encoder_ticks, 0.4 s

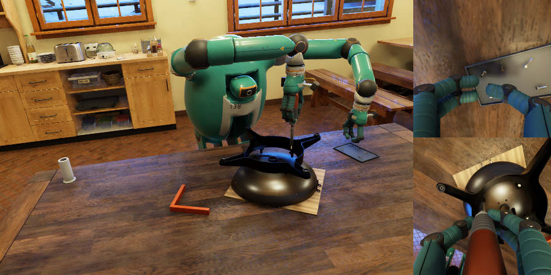R joints 117 40 -79 88 103 -89 141, 487 -6 240, 1 0 -100, 39 -92 0, 18, tips 0 -19 146, 12 16 146, -12 17 147. L joints 73 82 -72 103 -88 73 16, 429 358 35, -12 -4 -99, 93 -35 -10, 9, tips 0 14 129, 12 -12 131, -12 -12 131. Torso joints 443. Base. Camera 1248 -638 614, -85 34 -41, 41 91 -8
3379,2499,1145,3051,3223,1037,3650,18,0,-19,146,12,16,146,-12,17,147,2874,2980,1224,3215,1050,2877,2232,9,0,14,129,12,-12,131,-12,-12,131,443,0,0,2048

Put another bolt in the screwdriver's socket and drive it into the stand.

3373,2491,1142,3044,3217,1042,3648,3,0,0,138,12,4,141,-12,2,141,2874,2980,1223,3215,1050,2877,2232,9,0,14,129,12,-13,131,-12,-13,131,443,0,0,2048
